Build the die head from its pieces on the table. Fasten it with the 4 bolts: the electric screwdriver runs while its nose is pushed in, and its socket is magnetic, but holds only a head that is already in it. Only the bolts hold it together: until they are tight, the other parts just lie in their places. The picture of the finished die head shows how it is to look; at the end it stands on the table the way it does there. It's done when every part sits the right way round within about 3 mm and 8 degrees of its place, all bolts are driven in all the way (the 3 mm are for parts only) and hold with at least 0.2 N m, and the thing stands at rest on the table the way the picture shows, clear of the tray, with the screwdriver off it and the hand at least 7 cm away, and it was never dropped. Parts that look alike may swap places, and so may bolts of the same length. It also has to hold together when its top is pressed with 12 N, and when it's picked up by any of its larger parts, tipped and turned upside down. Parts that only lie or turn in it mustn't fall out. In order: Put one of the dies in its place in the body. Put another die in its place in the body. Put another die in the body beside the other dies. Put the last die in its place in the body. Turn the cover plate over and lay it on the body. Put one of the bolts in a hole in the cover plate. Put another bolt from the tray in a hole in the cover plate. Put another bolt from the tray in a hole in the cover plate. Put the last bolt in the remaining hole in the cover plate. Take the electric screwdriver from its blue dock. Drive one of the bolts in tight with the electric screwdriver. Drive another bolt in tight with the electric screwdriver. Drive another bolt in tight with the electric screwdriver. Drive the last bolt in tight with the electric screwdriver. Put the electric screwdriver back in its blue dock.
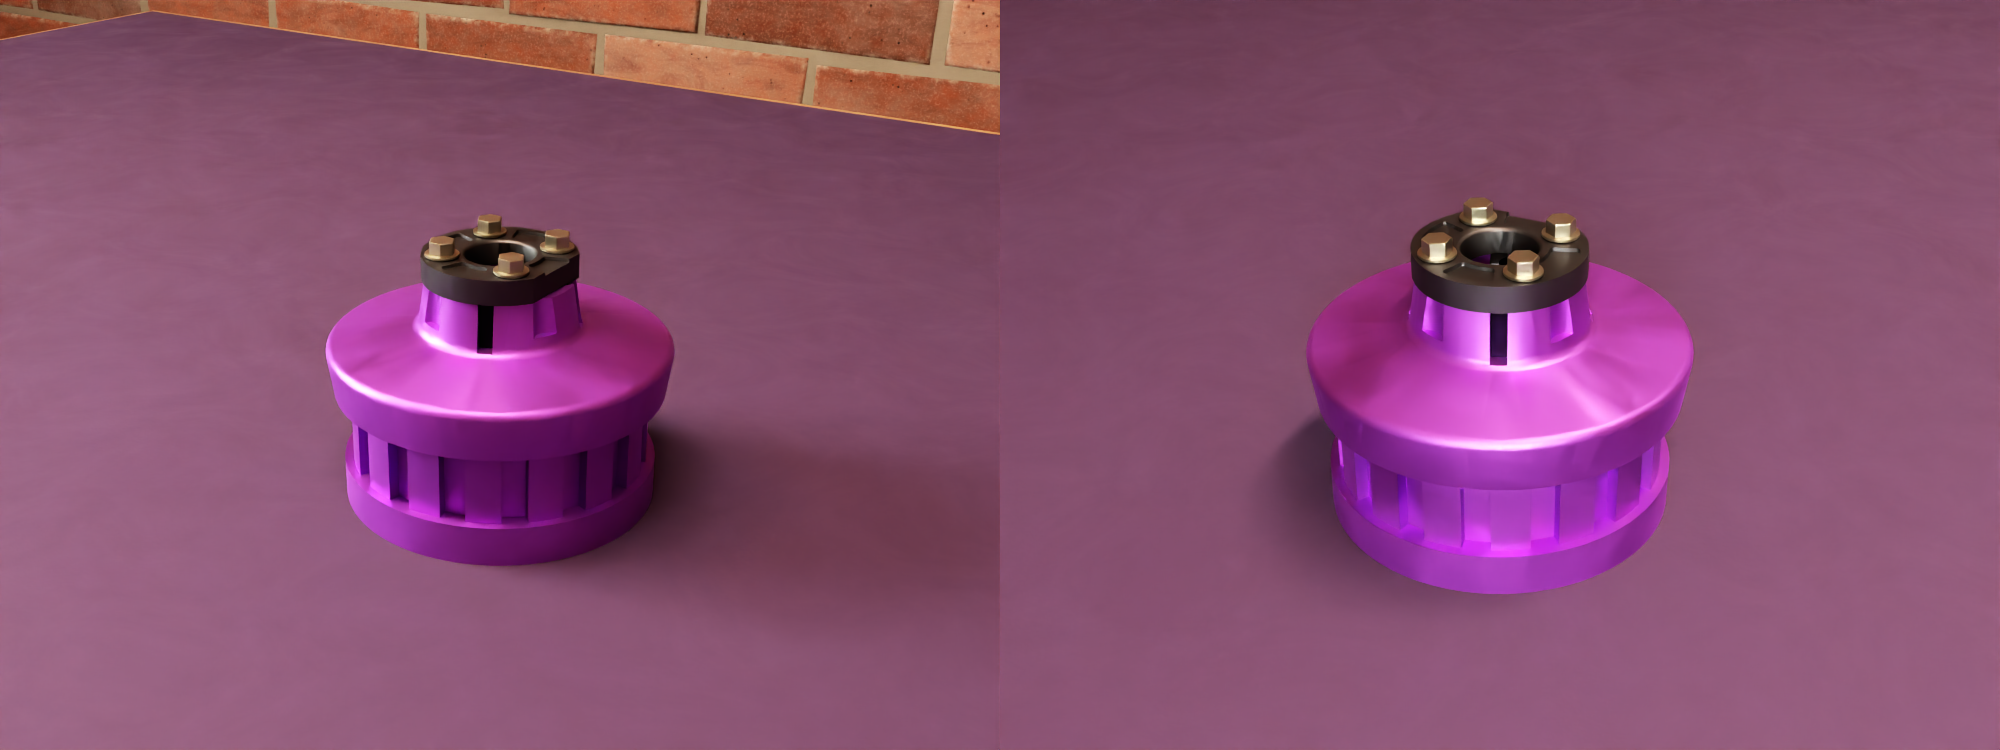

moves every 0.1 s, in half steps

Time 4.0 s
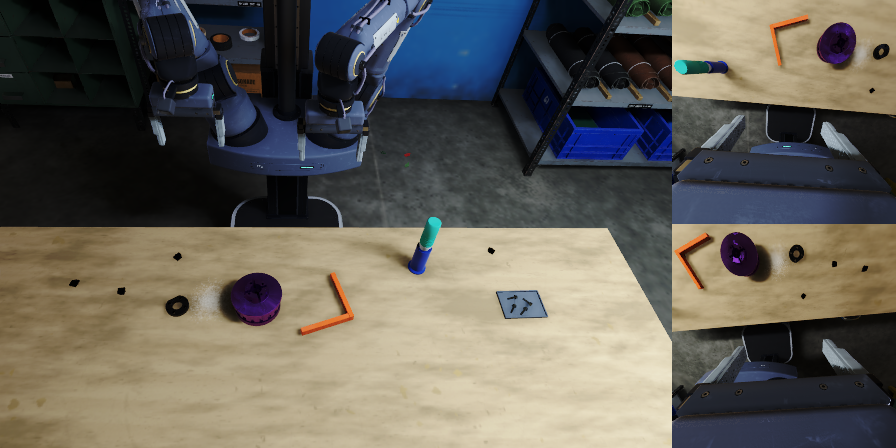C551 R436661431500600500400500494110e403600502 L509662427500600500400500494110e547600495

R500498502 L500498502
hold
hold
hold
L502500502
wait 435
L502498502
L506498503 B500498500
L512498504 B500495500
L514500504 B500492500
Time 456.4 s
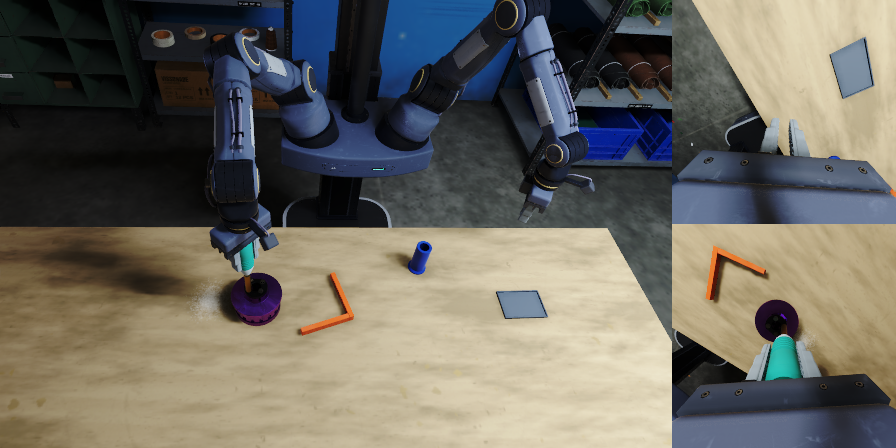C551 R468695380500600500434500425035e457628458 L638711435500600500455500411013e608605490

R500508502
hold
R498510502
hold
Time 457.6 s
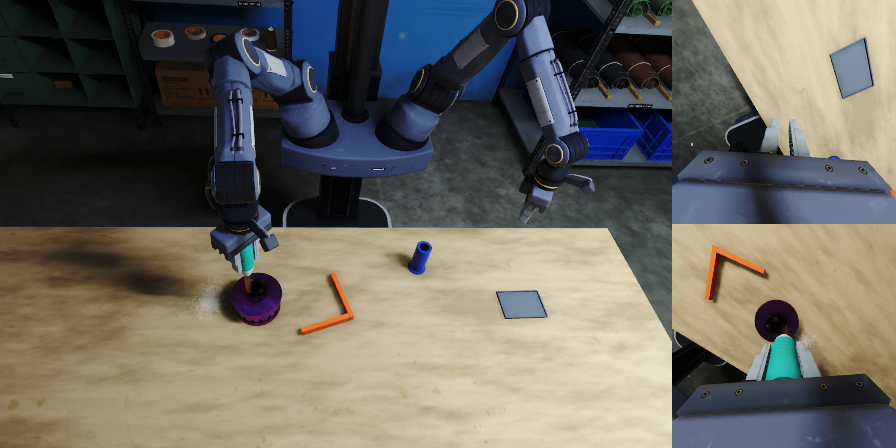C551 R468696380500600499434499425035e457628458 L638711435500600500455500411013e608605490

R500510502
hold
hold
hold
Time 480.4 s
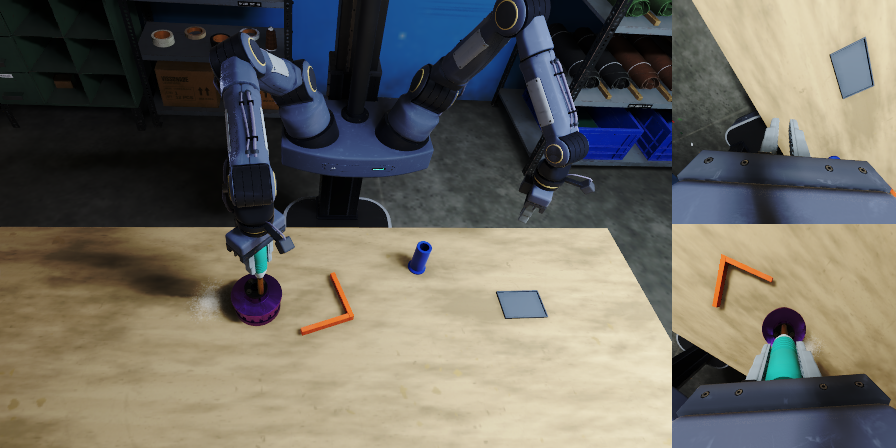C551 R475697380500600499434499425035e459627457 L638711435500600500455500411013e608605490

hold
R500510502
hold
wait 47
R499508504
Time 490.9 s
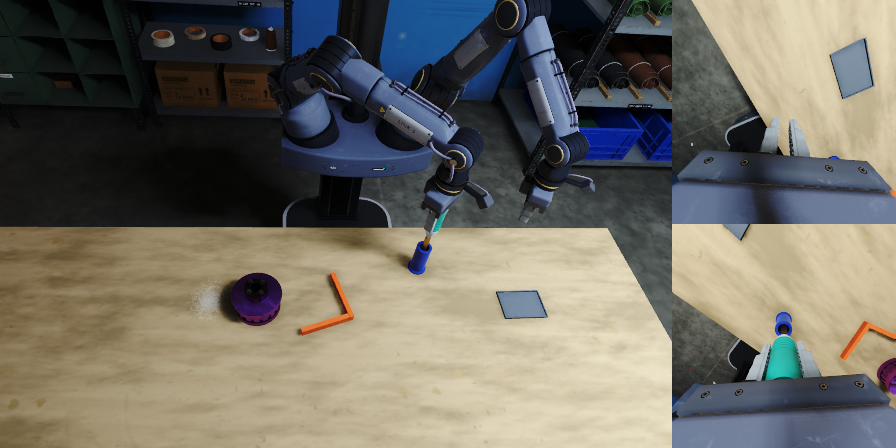C551 R574702416500600500434500425035e509626458 L638711435500600500455500411013e608605490

R500556502
R498544500
R498534500
R498526502
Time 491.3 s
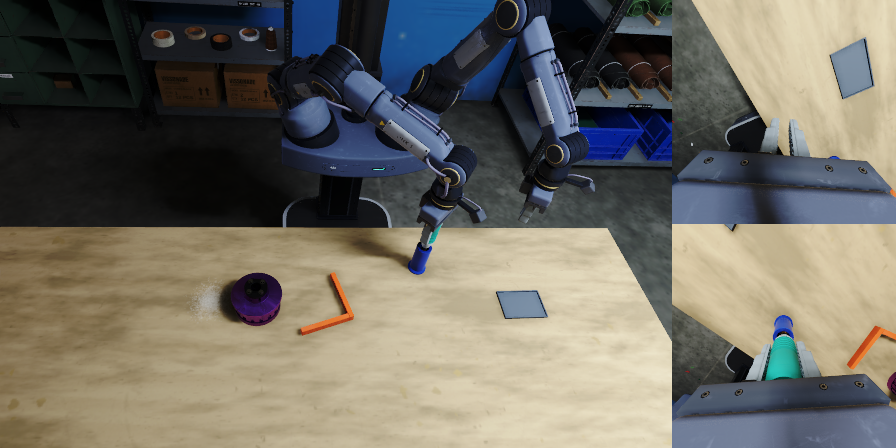C551 R574713416500600500434500425035e510630456 L638711435500600500455500411013e608605490

R497516504
R498510502
R498506502
R498502502
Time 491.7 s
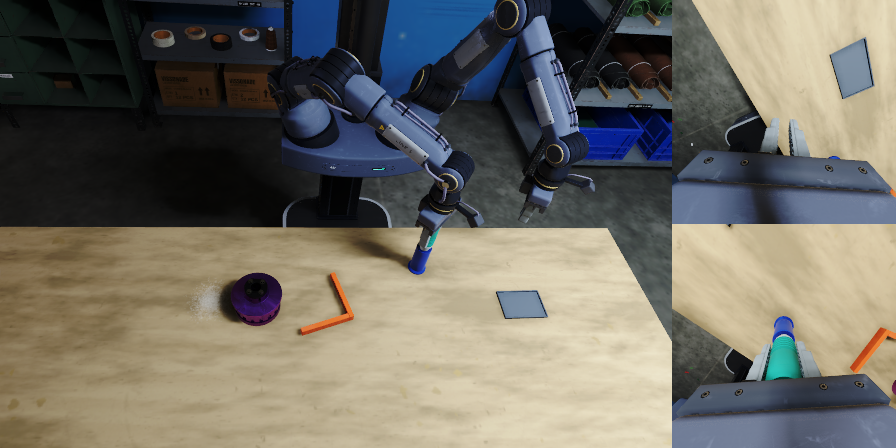C551 R574716416501600500434500425035e510631455 L638711435500600500455500411013e608605490

hold
R498498500498500500500
hold
hold
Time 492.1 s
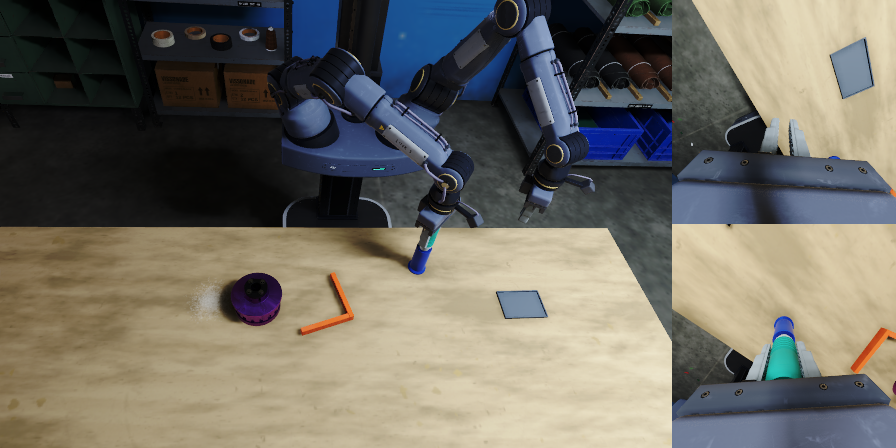C551 R574716417501600500434500425035e510631455 L638711435500600500455500411013e608605490

hold
hold
hold
hold
R498500500498500500515
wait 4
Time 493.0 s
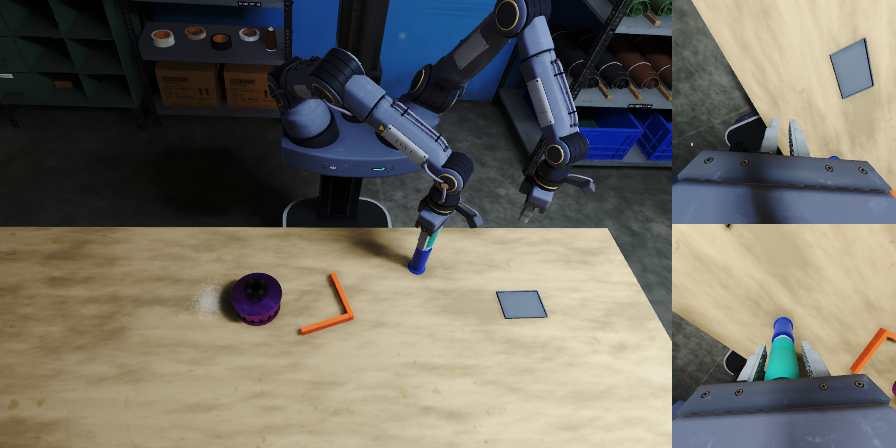C551 R574716416501600499434500425050e510631455 L638711435500600500455500411013e608605490

R497498504500500500500
hold
R497492504
R498484502
R499468504
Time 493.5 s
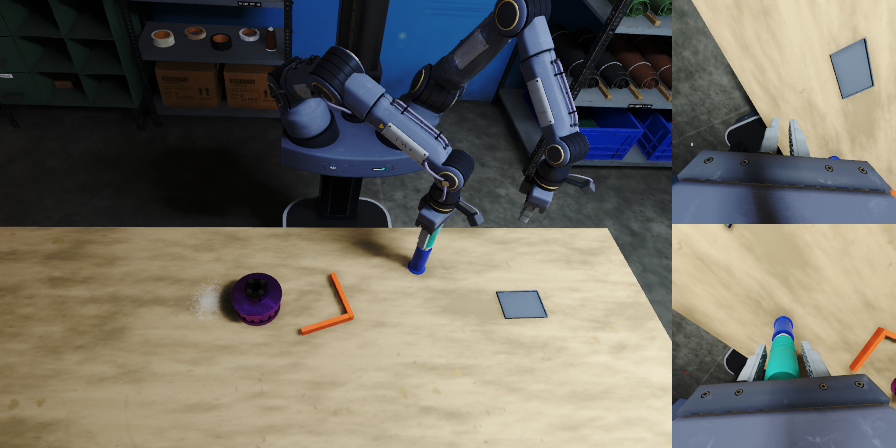C551 R574714416501600499434500425050e510630455 L638711435500600500455500411013e608605490

R499456504
R502438502
R500428500
R498426498e495488507
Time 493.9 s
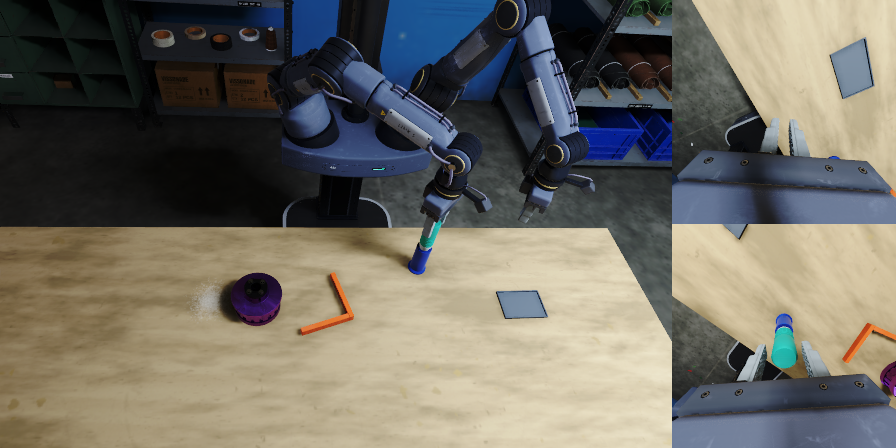C551 R574702416501600499433500425050e509626458 L638711435500600500455500411013e608605490

R496432499
R496448501
R498464502
R500478502
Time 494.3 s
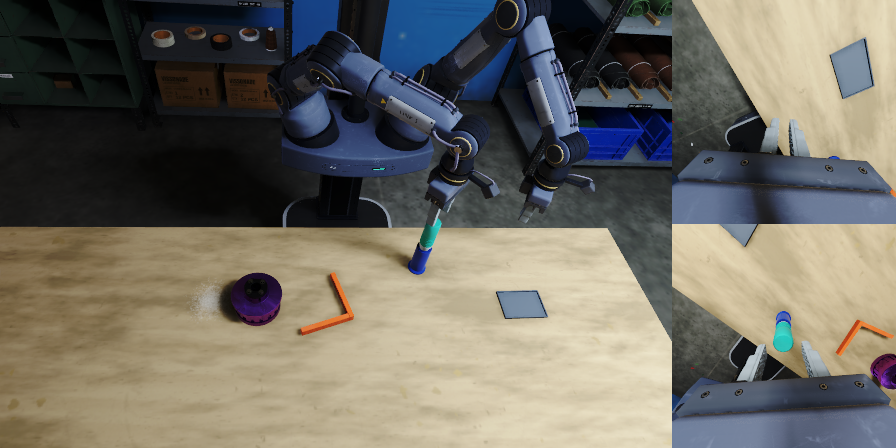C551 R574692416501600499434500425050e508624459 L638711435500600500455500411013e608605490

hold
hold
hold
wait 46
R495490503
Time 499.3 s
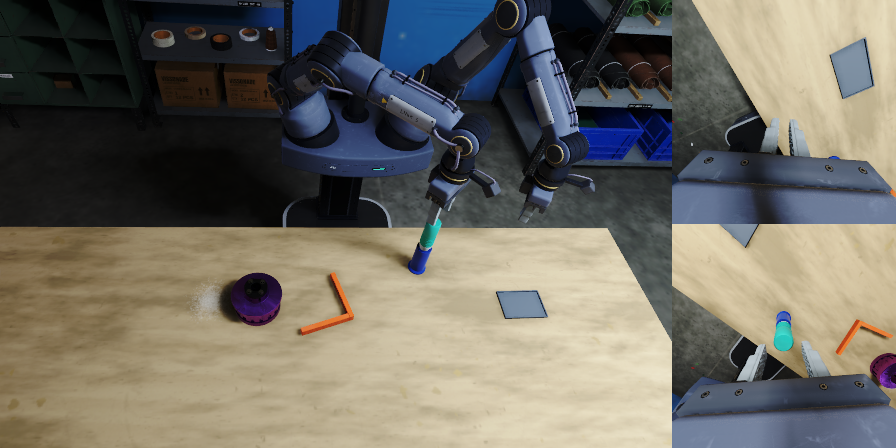C551 R574692416501600499433500425050e508624460 L638711435500600500455500411013e608605490

R493480503
R482470509500502500500 L498498502
R467464519500506500500
R447458528500510500500
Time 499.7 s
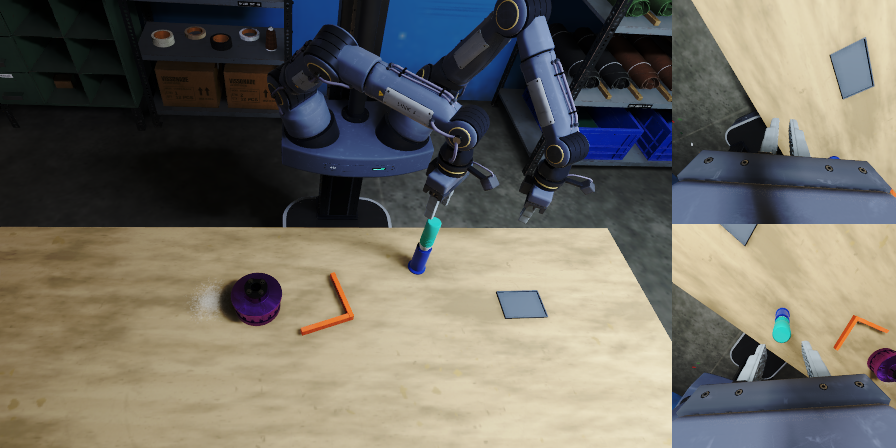C551 R571687418500600499432500427050e505621462 L638712435500600500455500411013e608605490

R432454536500512500500
R428460538500512500500
R432468536500510500500
R447476530502508500500
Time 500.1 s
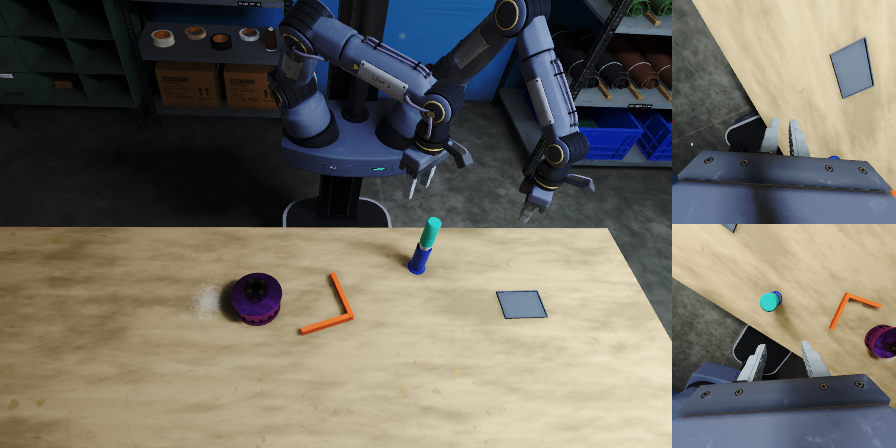C551 R558679425501600499427500432050e492611469 L638711435500600500455500411013e608605490

R462482523502506502500
R482490511
R493496505
hold
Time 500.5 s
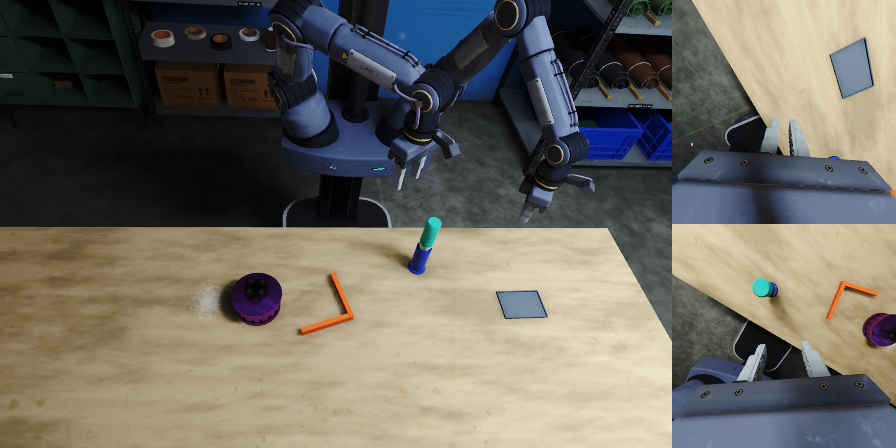C551 R553677427500600499425499434050e488609472 L638711435500600500455500411013e608605490

hold
hold
hold
hold
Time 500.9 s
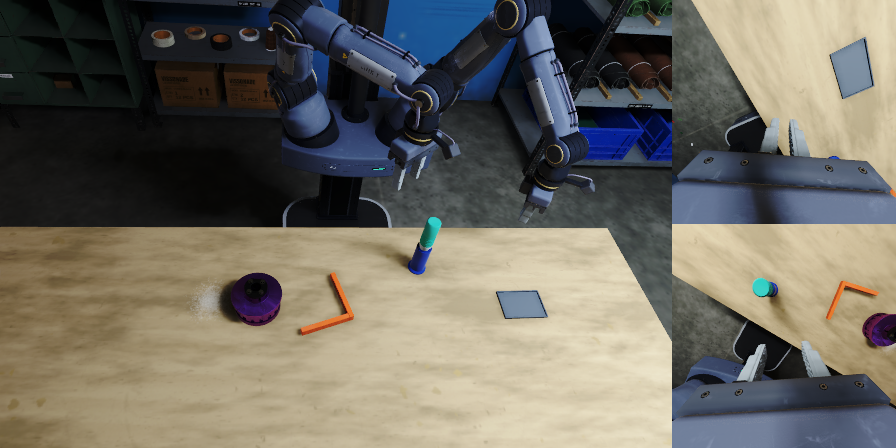C551 R553677427500600500425499434050e488609472 L638711435500600500455500411013e608605490

hold
hold
hold
hold
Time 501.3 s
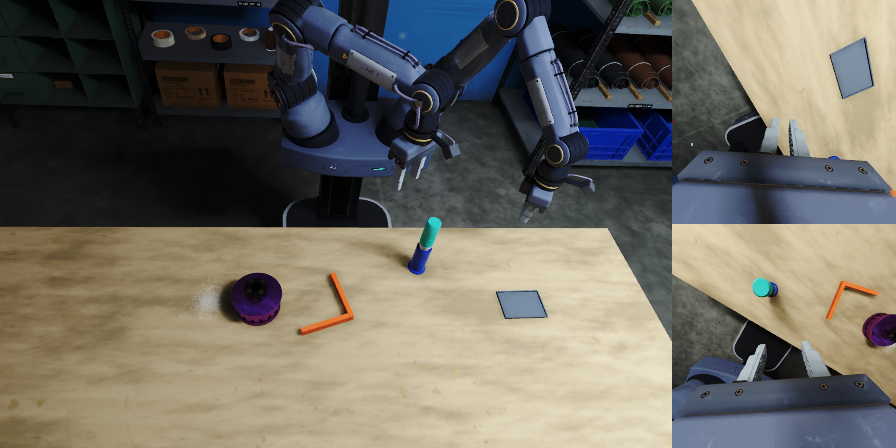C551 R553677427500600500425499434050e488609472 L638711435500600500455500411013e608605490

done
